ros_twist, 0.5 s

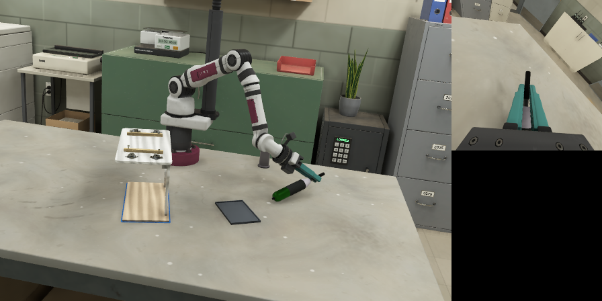R 141 536 56, -30 79 -54, 70 56 44, 11. Camera 1778 473 669, -94 -15 -32, -19 98 9

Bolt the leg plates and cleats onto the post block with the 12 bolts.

twist: {linear: {x: 0.002, y: -0.005, z: 0.018}, angular: {x: 0.37, y: -0.23, z: -0.11}}
gripper: {position: 0.000}
